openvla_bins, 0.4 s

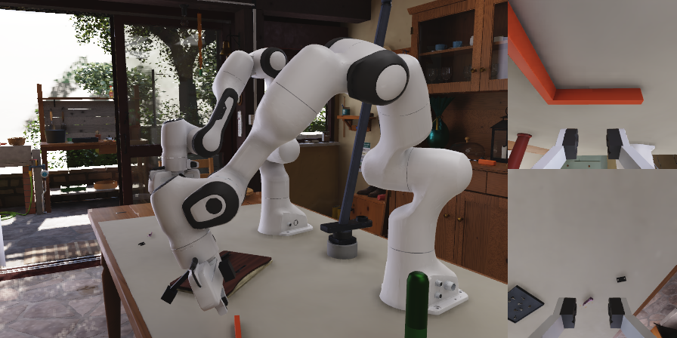R -278 110 1543, 0 99 13, -70 10 -71, 29. L -67 287 922, 42 90 10, -1 -10 99, 26. Camera 487, -1 -99 -14

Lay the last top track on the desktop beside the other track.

128 128 128 128 128 128 92 135 139 57 130 176 122 81
